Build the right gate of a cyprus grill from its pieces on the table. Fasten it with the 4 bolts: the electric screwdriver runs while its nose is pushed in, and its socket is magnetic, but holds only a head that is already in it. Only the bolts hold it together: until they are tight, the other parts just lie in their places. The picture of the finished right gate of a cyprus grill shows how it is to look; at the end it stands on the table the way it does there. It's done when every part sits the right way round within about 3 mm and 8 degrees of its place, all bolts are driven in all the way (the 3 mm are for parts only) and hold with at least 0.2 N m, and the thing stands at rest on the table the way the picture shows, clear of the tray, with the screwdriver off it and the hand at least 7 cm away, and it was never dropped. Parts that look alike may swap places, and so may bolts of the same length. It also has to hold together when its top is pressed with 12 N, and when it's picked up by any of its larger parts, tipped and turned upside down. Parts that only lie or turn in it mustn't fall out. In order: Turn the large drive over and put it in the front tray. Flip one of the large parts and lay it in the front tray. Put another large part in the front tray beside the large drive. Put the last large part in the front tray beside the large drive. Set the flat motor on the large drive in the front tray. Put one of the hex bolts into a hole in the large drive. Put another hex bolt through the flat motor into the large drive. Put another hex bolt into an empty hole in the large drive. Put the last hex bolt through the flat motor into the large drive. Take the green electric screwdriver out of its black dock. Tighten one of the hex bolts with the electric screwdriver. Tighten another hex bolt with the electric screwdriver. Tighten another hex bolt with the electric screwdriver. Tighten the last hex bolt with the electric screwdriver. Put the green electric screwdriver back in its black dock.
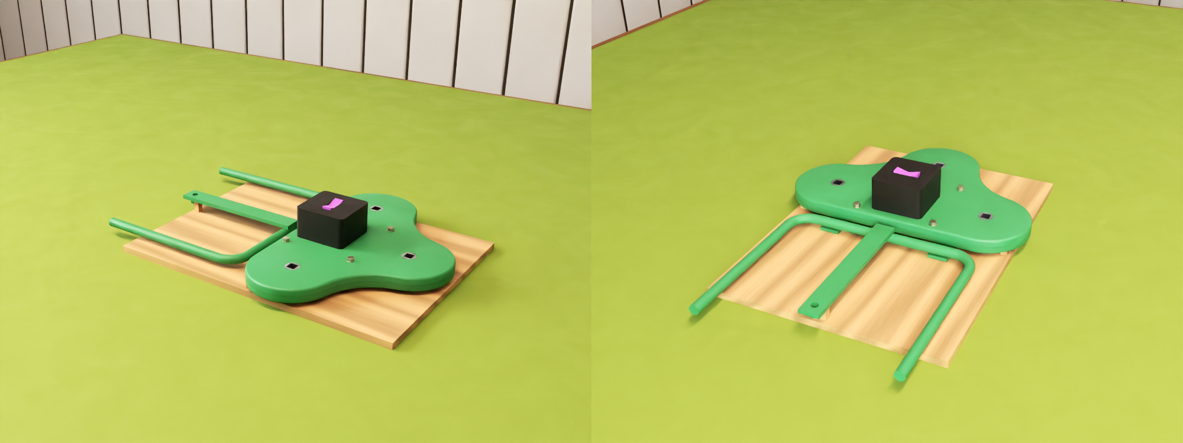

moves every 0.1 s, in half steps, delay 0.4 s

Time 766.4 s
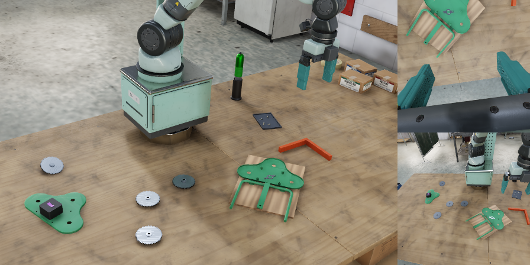C531 R587650580500600500582500557094e520572622

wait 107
R500500500500500500494
R486500500
R461498499499498498500
R433504496496496498500
R411516496496496498500
R402528497496496498500
R400532497496496498500
R397534496496494498500
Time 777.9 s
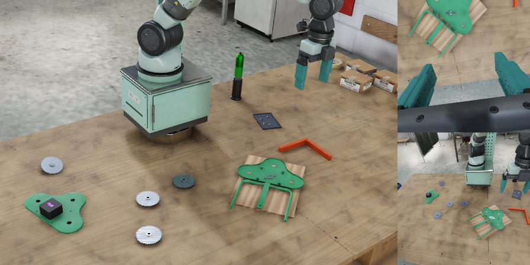C531 R584650580500600499582500558088e517570623

R397532496495494496500
R401534496495496496500
R401538496496496498500
R401540496496496498500
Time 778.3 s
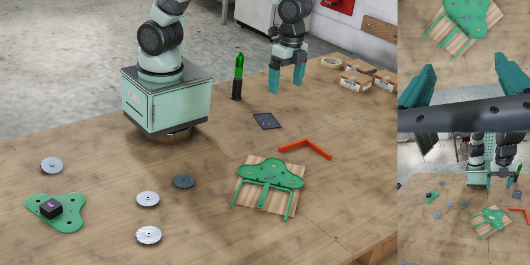C531 R564655579502600496580500560088e505563627

R402538493496496498500
R405538486496496498500
R406540481496494498500
R410540476496496498500
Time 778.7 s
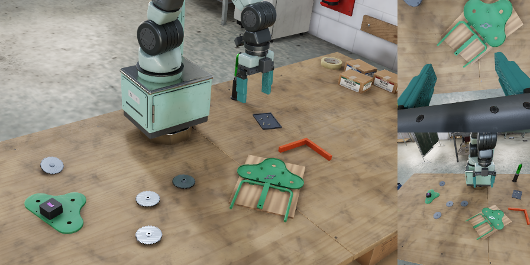C531 R543663579505600493577500564088e493558631

R420536474496496498500
R429532472496496498500
R434530472
R429532472498496497500
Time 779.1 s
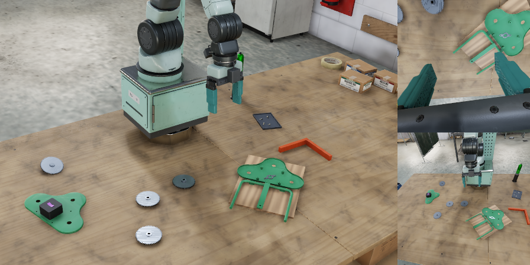C531 R522672576508599491575500566088e487557631

R419536472498496497500
R411540475496496498500
R405542476495496496500
R411538482495494496500
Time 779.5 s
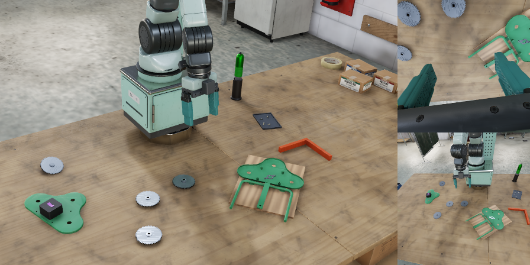C531 R506679570510599489573500568088e484558626

R421532490
R427528498497496499500
R426528501496496498500
R421530504496496498500
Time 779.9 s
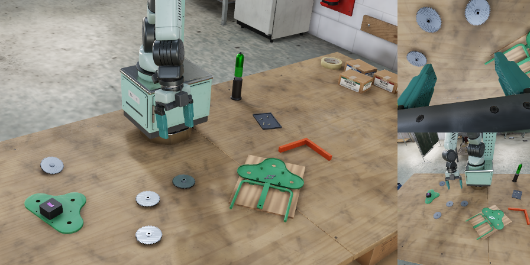C531 R488687565514598487571499570088e476561616

R408534510496496498500
R405536515497496495500
R398538519497496495500
R403538523495494496500
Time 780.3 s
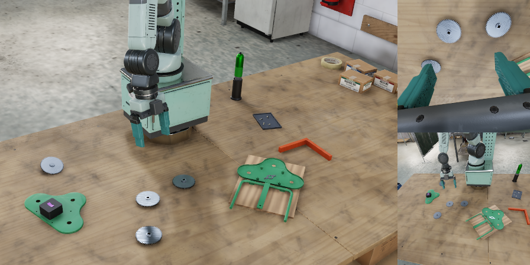C531 R472694563516598485569500573088e464564610

R406538528496496498500
R408538532498496497500
R408540534498496497500
R406540538495496496500
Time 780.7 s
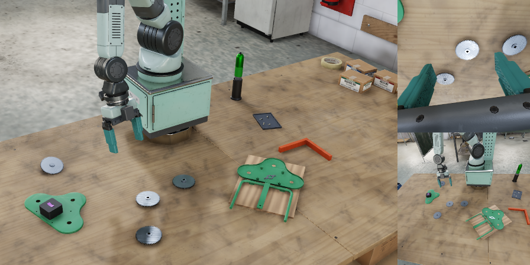C531 R452701566520597483566499575088e443570608

R407538540495496496500e429540535
R411536540498494497500
R408536539498494497500
R410538538498496497500
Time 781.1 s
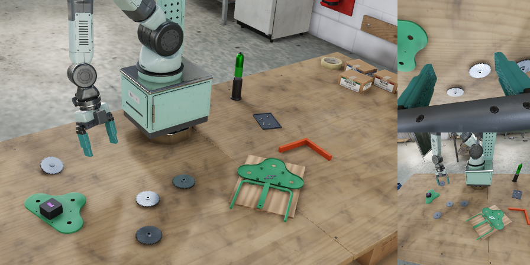C531 R432709573523596482563500577088e424577613

R409542541498496497500
R417542538498496497500
R419544537496496498500
R439542528496498498500
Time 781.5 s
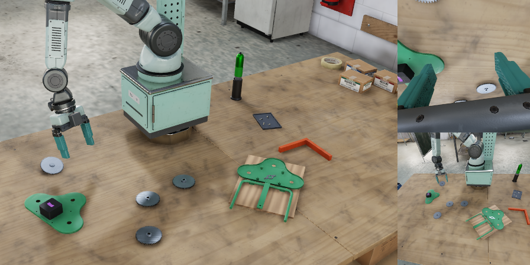C531 R413717581527594480560500580088e410586620

R465536516
R484524505500500500500
hold
R500500500
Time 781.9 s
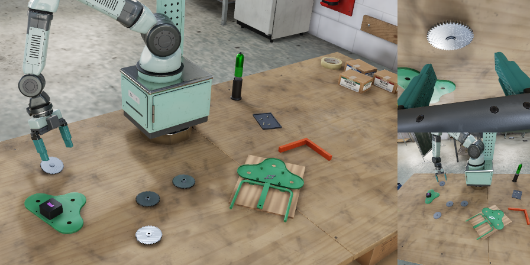C531 R394726589530593479557500582088e398597627

hold
R500500500
hold
hold
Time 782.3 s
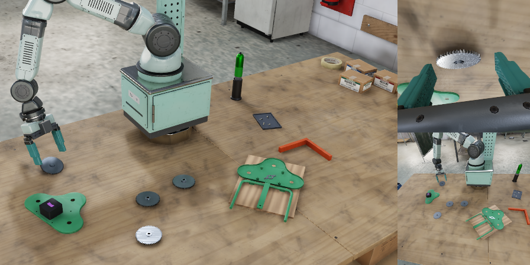C531 R389732591531593479557500582088e394603629

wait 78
R506492494
R512484485
R512494485
R508510490
R504514495
hold
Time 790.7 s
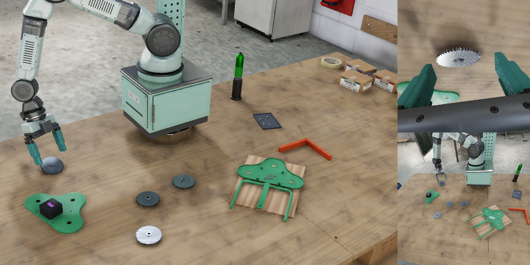C531 R390731591531593479557500582088e395602629

R500502500
hold
hold
hold
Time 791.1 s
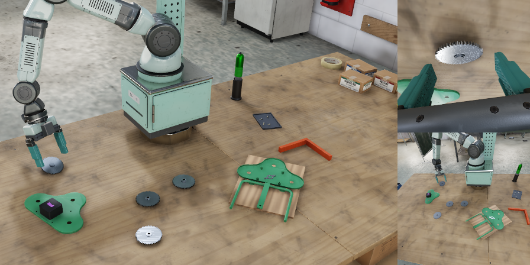C531 R392732589531593479557500582088e395603627

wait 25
R500500500500500500496
R496508498500504500500
R492520496500510500500
R492524496500510500500
R496520498
R500516500
R500514500
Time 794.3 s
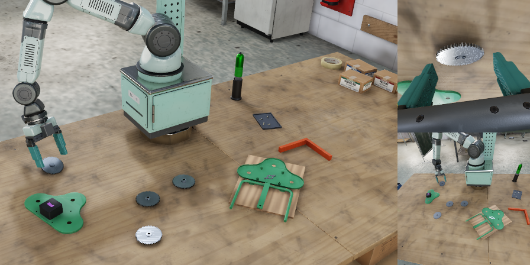C531 R391733588530593478559500581084e395603627

R500508500
R502504499
R502502499500500500496
hold
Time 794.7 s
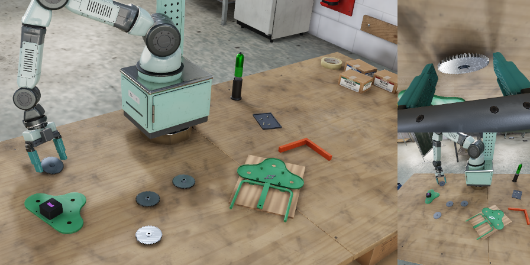C531 R391737588529593477562500579084e393607627

hold
hold
R498500501500500500496
hold
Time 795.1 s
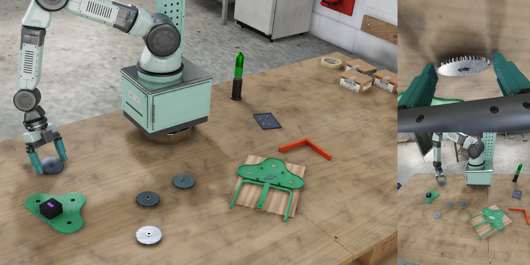C531 R391738588530593477562500579084e392608627

R500500500500500500496
hold
R502500499500500500496
hold
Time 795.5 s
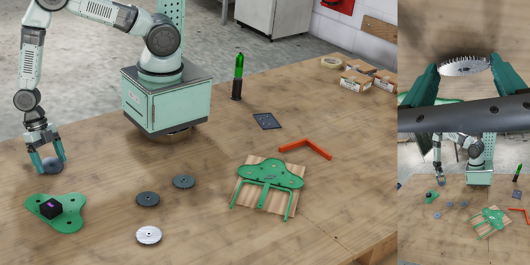C531 R391738588529593477562500579076e392608627

R500500500
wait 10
R500496500501500502500
R500490500503500505500
R500484500509504511500
R499478503517508518500
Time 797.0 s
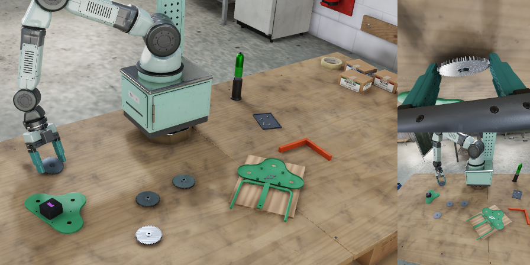C531 R391738588530593477562500579073e392608627

R499478503520512523500
R499482506524514525500
R499488510523514523500
R499490513523514523500
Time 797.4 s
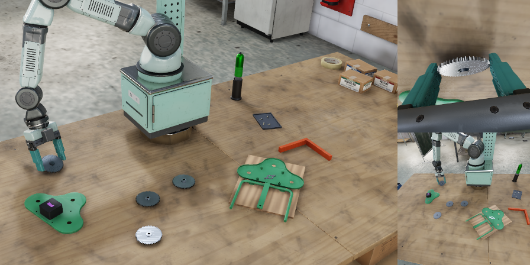C531 R391736588524595481563500578073e395605624

R499492517524514522500
R498494516526514521500
R499494517526514521500
R499494517527514523500
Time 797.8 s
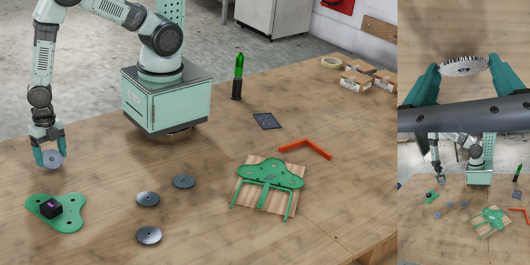C531 R390733590505600495571500571073e407597609

R500494519528514520500
R500494519528514520500
R499494520528514520500
R499496520529514519500
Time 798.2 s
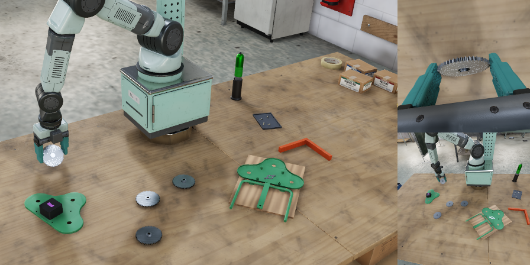C531 R390731593490599513578500563073e423597591

R499498520530514516500e589576439
R499498520530514516500
R499500517530514516500
R498502516530514516500
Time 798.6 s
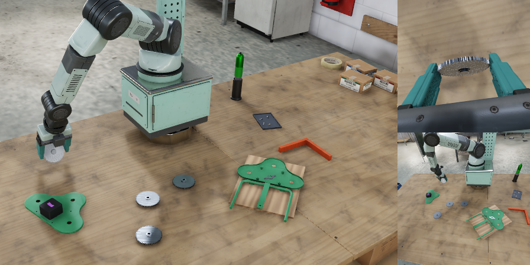C531 R390730597478592534584500554073e443605574

R499502513529512515500
R500502512530512513500
R501502509530514513500
R502504506532514512500
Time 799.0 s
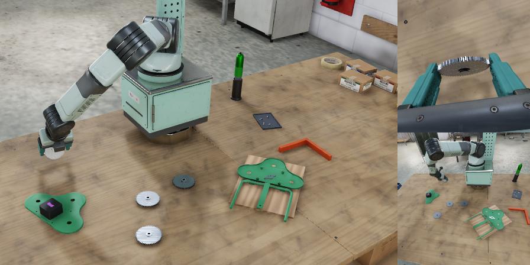C531 R390730601473579555589499545073e459621563

R501504502528512510500
R501506494519506507500
R504506488509502503500
R503506483
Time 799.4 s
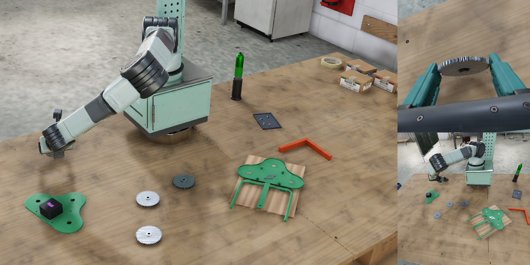C531 R390730603472562573593500536073e468639559

R505504482497500499500
R505504482488500496500
R505506482478500493500e494462499
R507508481472500490500
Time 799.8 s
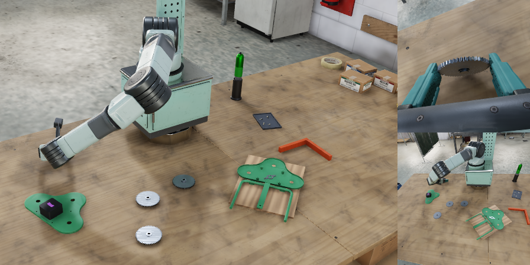C531 R390731602473551581595500532073e470651559

R507510481469500489500
R506510484468500488500
R506512484466500489500
R506512484466500489500
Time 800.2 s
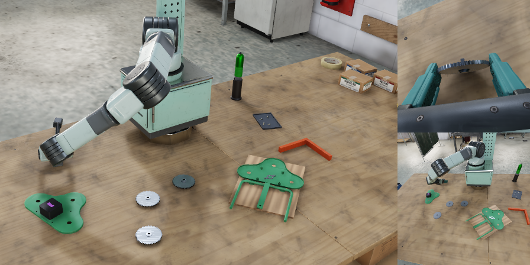C531 R391732598475560576595500532073e469647559

R506512484466500489500
R506510484466500489500
R506510484465500487500
R504510488466502489500
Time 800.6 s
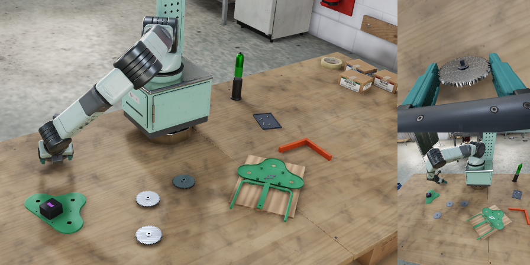C531 R393735594480578559595500532073e464633560

R502510489466502489500
R502508492468500488500
R501506494468500488500
R502506496468500488500
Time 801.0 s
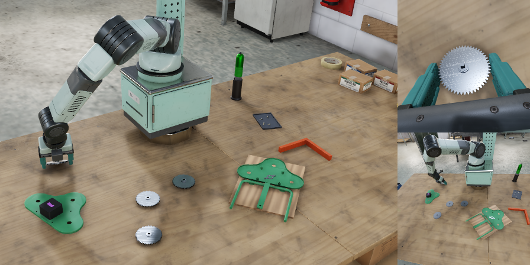C531 R394737591488592537595500532073e451619566

R502506496472500490500
R502506496477500494500
R501504497485500495514
R500502500493500497511
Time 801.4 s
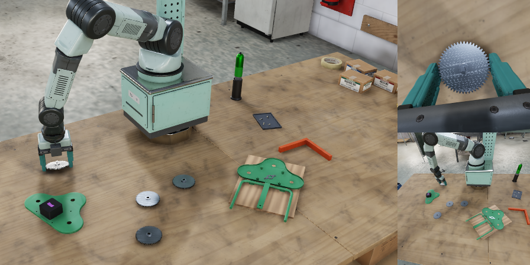C531 R394739589495599515595500532073e431607579

hold
hold
hold
hold
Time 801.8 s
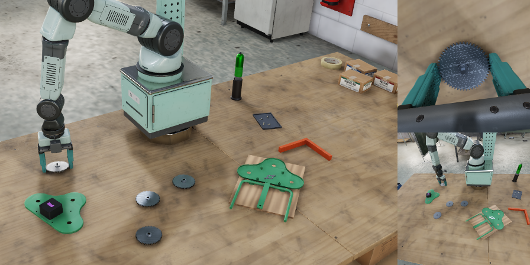C531 R394740589500600500595500532074e415602594

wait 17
R500494500
R502482499
R502480499
R500486500500500500460
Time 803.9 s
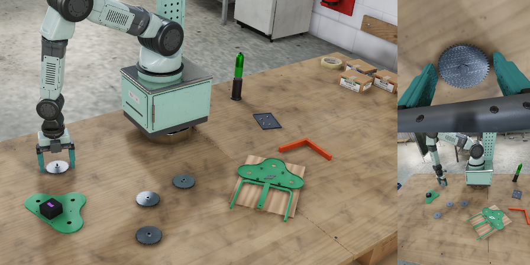C531 R394740589500600500595500532084e414602595

R498494501500500500460
R497500499500500500460
R497504499500500500460
R500504500500500500460
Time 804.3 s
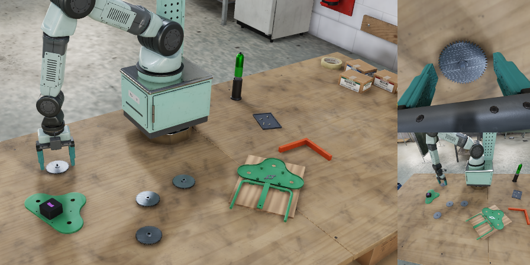C531 R395737589500600500595500532084e416600595

R500502500500500500469
hold
R500500500500500500489
hold
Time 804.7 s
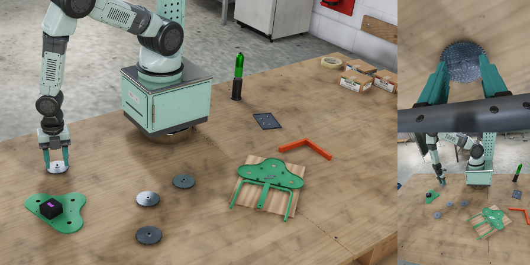C531 R394737589500600500595500532039e416600595

hold
hold
hold
hold
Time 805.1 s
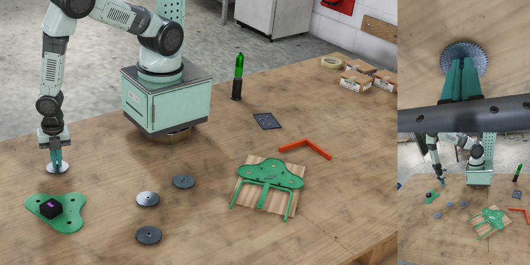C531 R394737589500600500595500532005e416600595

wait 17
R505490497500500500497
R513476494
R532462486500504500500
R559456473499508498506e563458480
R582464460500510500500
R595478454500510500500
R601488453500512500500
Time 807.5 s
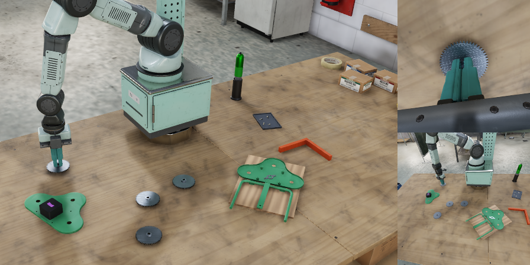C531 R396735588500600500595500532005e417598595

R600494456500512500500
R604494458500510500500
R600494463499510498500
R606496464501510497500
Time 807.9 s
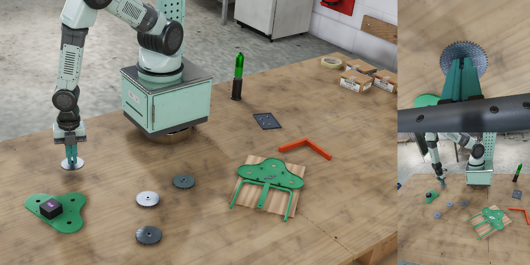C531 R411728581500600500597500526005e432591589

R606496464502510499500
R609496469500510500500
R606496476500512500500
R607496484500512500500
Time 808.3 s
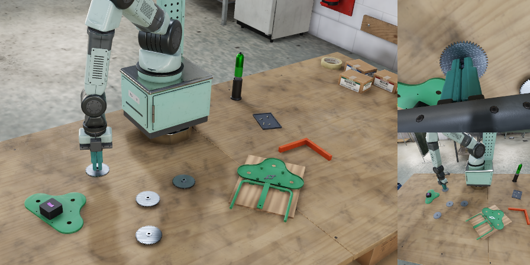C531 R433727572500600500598500518005e448588583

R610496489500510500500
R609496498500510500500e600498513
R609494502499510498500
R608496508499510498500
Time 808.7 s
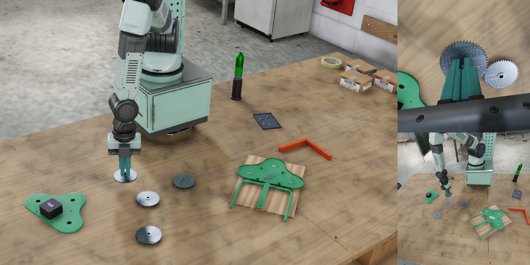C531 R455726566500600500600500510005e468588579

R599498512500510500500e595502531
R589498515500510500500
R579494518500508500500
R579494522500508500500
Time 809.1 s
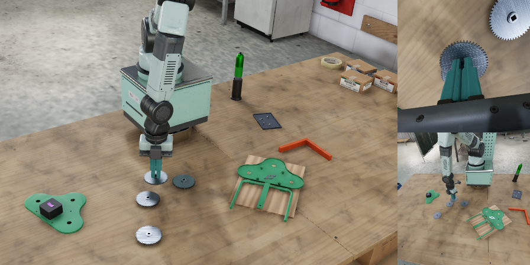C531 R479725565500600500600500502005e490587582

R589496525500510500500
R601496529500510500500
R604498530500510500500
R608498529499510498500
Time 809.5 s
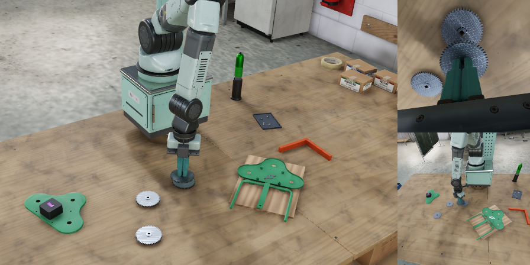C531 R498725568500600500600500495005e508588589

R610496528499512498500e581516583
R607494528500512500500
R609494531500510500500
R604498530500510500500
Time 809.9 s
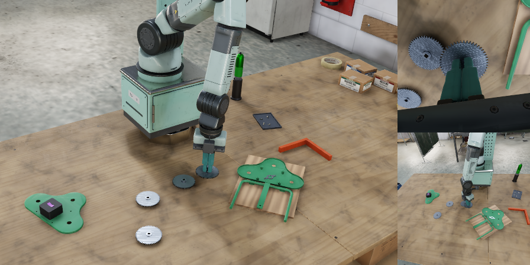C531 R518724574499600500599501488005e525589601

R605504529500512500500
R603514525500512500500
R591524522499510498500
R568532515501506497500
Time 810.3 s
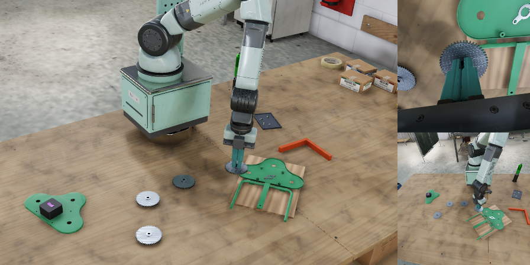C531 R541723580500600500598500480005e541593619

R541532511501504497500
R518524505
hold
R500502500
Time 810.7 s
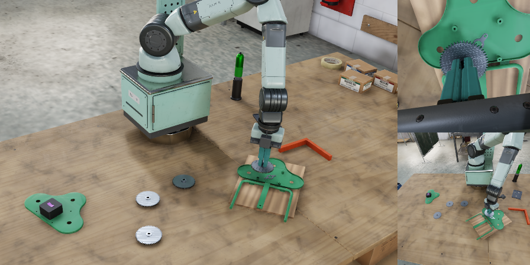C531 R562726585499600500596501472005e550601631

hold
hold
hold
hold
